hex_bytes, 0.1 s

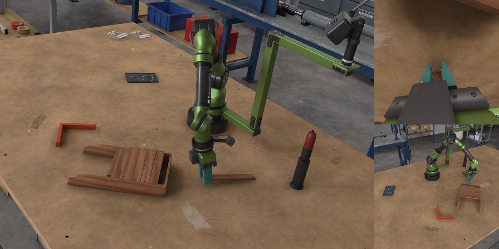R 166 905 1208, 20 98 6, -33 0 94, 25. Camera 1696, 6 51 86, 99 -11 0

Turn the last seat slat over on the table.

8017FF8278038227FECC3
